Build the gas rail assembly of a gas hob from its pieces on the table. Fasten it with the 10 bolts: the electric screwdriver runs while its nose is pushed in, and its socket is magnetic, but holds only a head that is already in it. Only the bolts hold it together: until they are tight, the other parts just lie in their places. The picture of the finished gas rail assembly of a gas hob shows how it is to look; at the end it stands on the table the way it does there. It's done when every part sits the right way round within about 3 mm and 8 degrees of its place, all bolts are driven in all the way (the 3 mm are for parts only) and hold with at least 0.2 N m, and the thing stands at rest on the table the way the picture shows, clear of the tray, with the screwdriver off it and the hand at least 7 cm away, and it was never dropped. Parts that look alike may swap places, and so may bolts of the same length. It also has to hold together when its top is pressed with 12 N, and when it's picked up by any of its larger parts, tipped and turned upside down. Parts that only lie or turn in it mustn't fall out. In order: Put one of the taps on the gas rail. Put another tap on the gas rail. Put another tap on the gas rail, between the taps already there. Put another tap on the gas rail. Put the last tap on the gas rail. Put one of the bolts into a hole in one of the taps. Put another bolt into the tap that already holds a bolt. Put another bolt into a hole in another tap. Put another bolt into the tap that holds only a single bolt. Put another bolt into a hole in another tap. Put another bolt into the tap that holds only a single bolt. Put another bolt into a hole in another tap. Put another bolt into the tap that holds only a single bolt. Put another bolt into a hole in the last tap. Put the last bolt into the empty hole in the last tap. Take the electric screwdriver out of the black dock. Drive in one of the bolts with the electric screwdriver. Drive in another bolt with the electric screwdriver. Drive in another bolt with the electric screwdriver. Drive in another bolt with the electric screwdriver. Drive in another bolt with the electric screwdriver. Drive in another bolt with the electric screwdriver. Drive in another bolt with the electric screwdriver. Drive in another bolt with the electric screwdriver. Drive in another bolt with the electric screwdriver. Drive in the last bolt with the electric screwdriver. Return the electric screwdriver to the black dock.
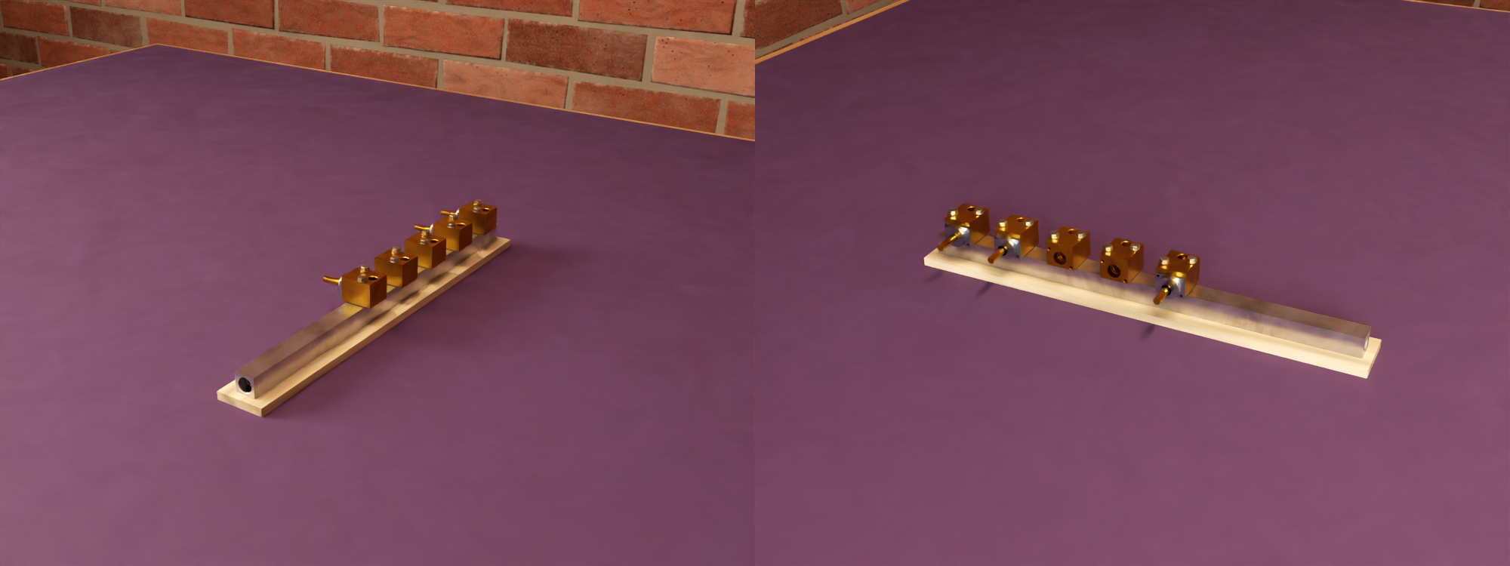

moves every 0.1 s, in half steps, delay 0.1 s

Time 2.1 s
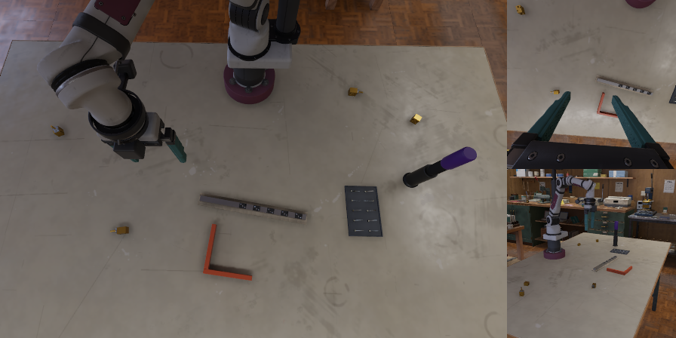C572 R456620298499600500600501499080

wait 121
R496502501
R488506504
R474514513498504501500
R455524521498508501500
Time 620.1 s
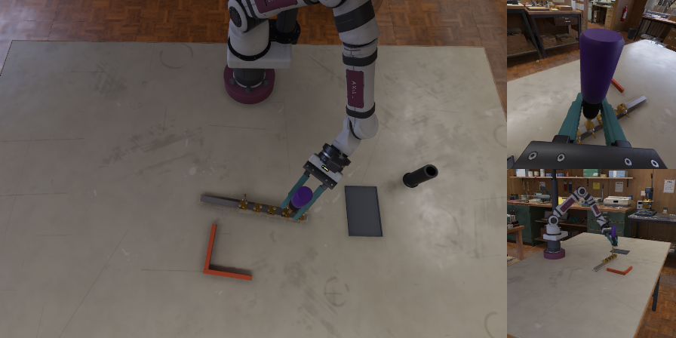C572 R521656276444550434424501565029

hold
hold
hold
R499504498
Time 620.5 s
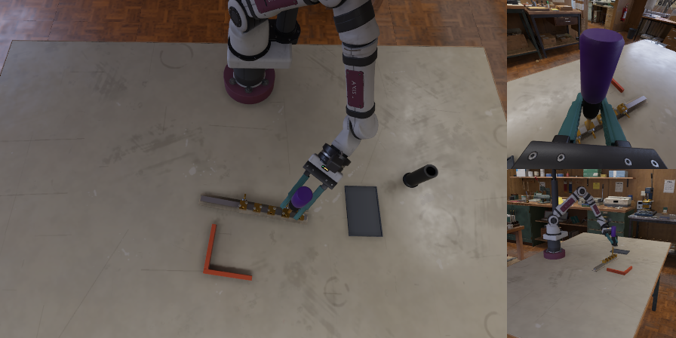C572 R521656276444550434424501565029

hold
hold
hold
hold
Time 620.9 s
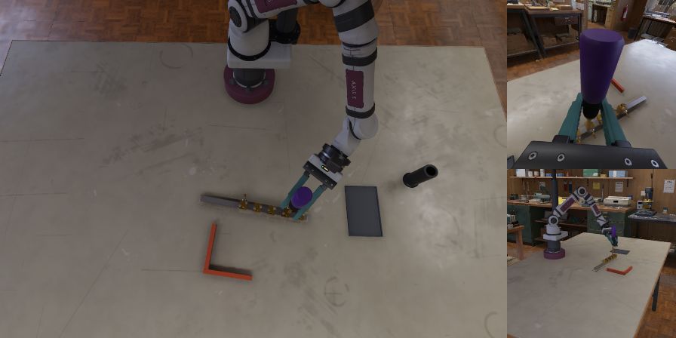C572 R521656276444550434424501565029

hold
hold
hold
hold
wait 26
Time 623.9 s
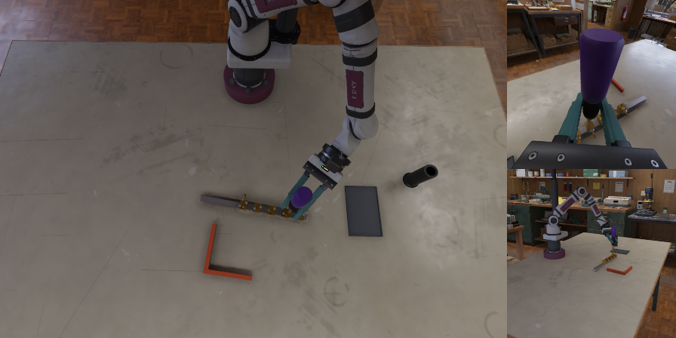C572 R521656276444550434424501565029

hold
hold
hold
hold
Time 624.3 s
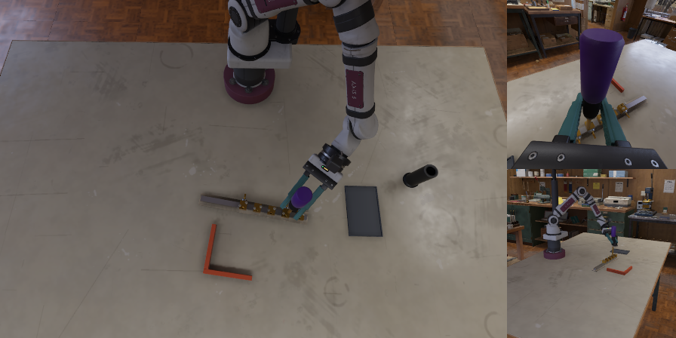C572 R521656276444550434424501565029

hold
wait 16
R497500500500500497500
R493494501499498493500
R481498502498498481500
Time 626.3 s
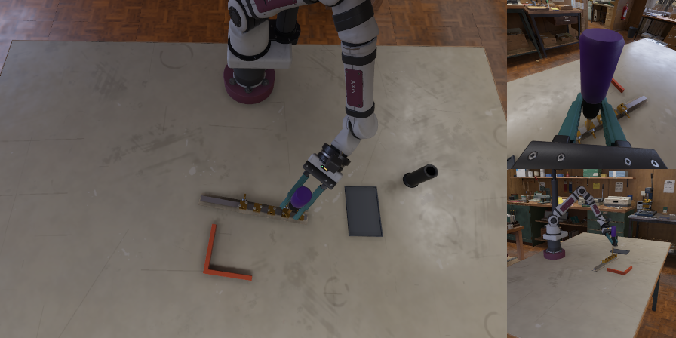C572 R521656276445551434424502565029

R470504504495500471500
R465506505493502469500
R465506505493504469500
R468508505496504473500
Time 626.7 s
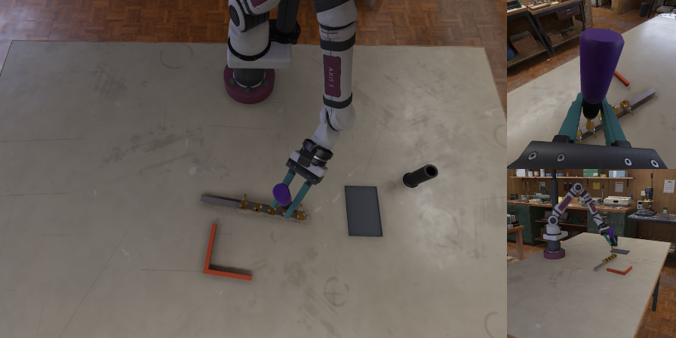C572 R515657277459560431426522563029

R473508504495502478500
R483502504498502488500
R494496502
R502490499500500503500
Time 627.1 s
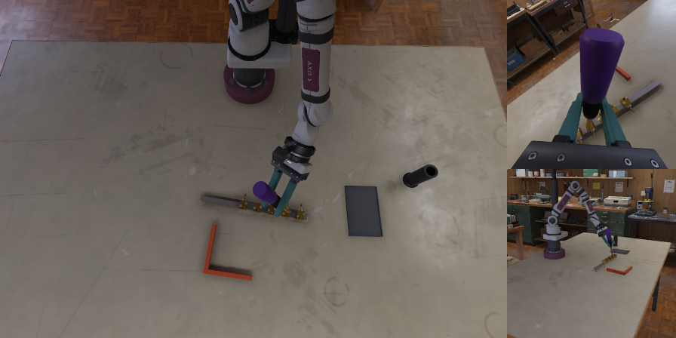C572 R511658278467564430431534564029

R503486497501500507500
R511478494504500520500
R520472486506500536500
R525476483506500546500
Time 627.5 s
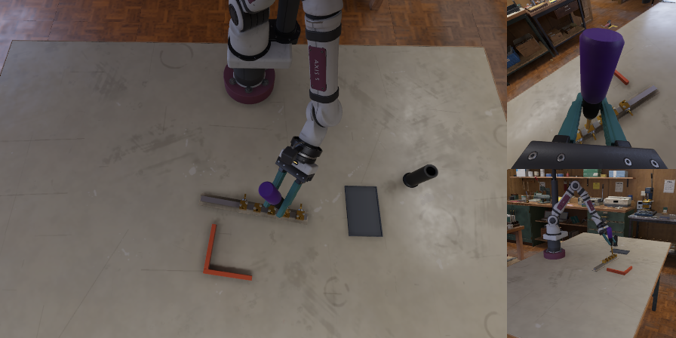C572 R512655277460561431427525564029

R523484484508500548500
R513492487505500532500
R502498490503500516500
hold
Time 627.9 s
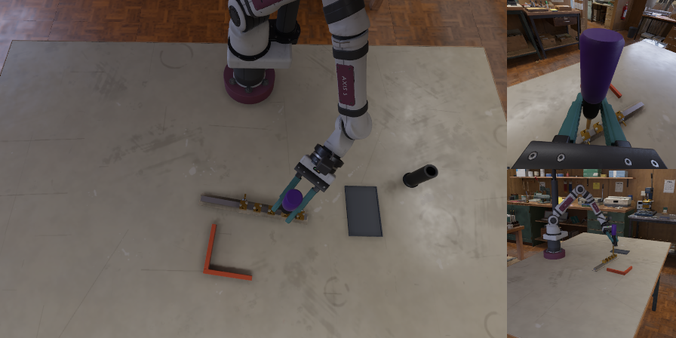C572 R516652274444551434424501565029

R502498499
hold
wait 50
R504500505
R510502510
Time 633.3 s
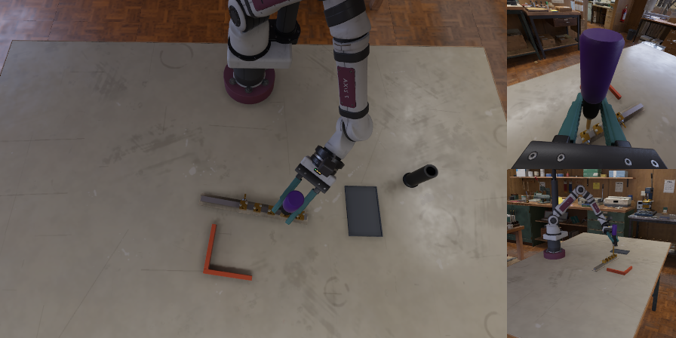C572 R516652273443550434424500565029

R512502508
R507502505
R501502502
hold
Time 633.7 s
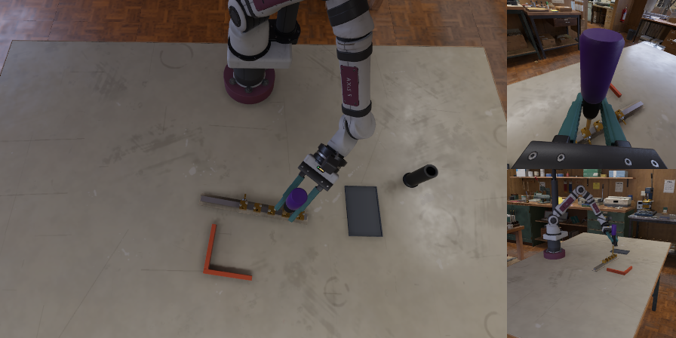C572 R518652275443550434424500565029

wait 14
R500500500
hold
R500502500
hold
R500504500
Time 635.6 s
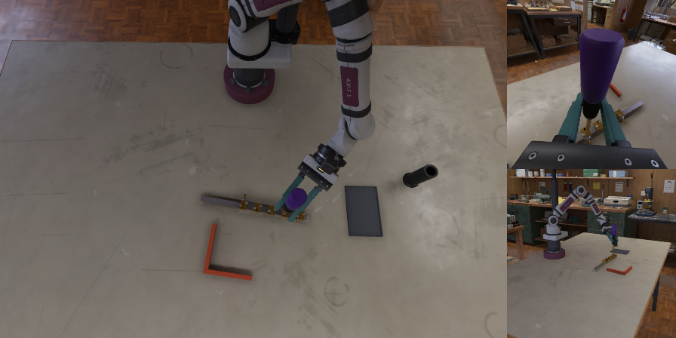C572 R518653275443550434424500565029

R500504500
R500506500
R500510500
hold
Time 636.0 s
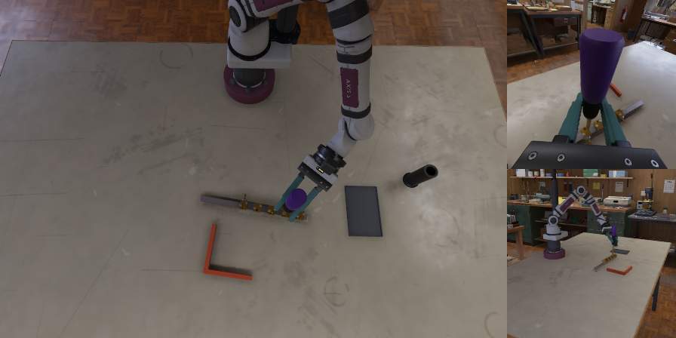C572 R518653275443550435424499565029

R500506500
hold
R497506500
hold
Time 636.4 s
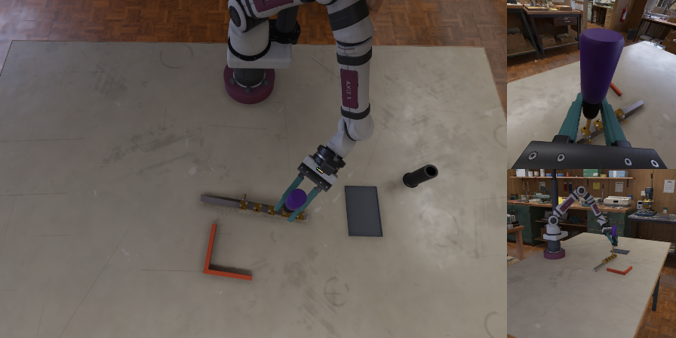C572 R518654275443550435424499565029

hold
hold
hold
hold
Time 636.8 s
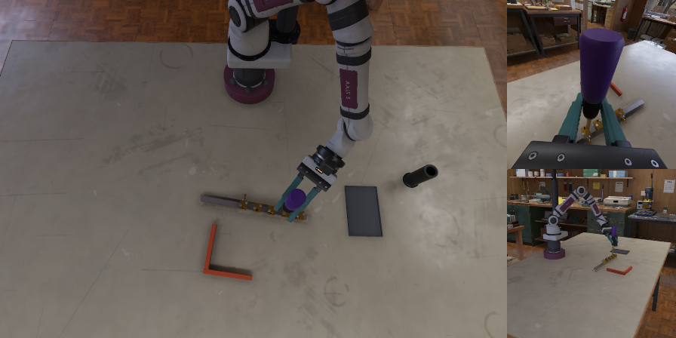C572 R517654275444550435424500565029

hold
R500500500
R500496500
R500496500
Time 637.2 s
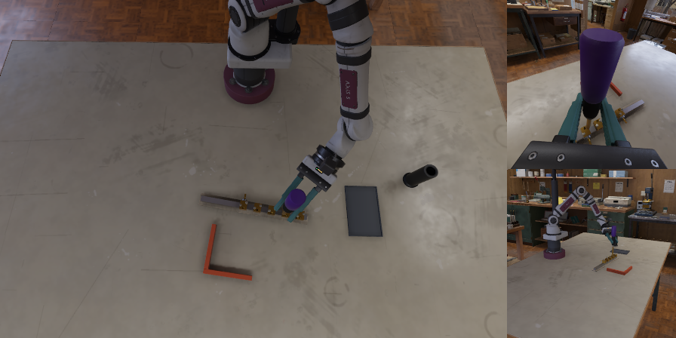C572 R517654275444550435424500565029

hold
hold
hold
hold
